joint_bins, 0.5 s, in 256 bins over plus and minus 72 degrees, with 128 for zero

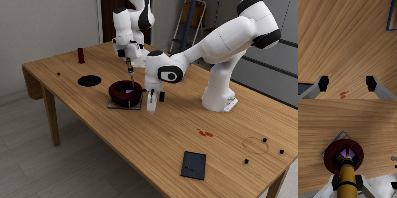R joints 25 -6 20 145 22 36 28, 384 -18 222, -4 21 -98, 0 98 21, 30. L joints -78 44 81 148 -67 49 -172, 467 276 114, 0 0 -100, -76 -66 0, 71. Camera 1236 1090 859, -57 -63 -53, -75 66 3

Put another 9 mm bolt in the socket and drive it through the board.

129 127 127 130 135 126 122 0 128 128 128 128 128 128 128 225
